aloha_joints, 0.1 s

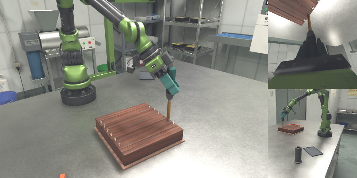R joints 28 21 44 109 2 26 -44, 477 143 176, 46 38 -80, -64 77 -1, 32. Camera 847 -312 432, -72 56 -41, 62 78 -2
[0.483, 0.359, 0.761, 1.910, 0.036, 0.454, -0.765, 0.34]

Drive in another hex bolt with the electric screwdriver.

[0.484, 0.367, 0.762, 1.918, 0.041, 0.439, -0.765, 0.00]
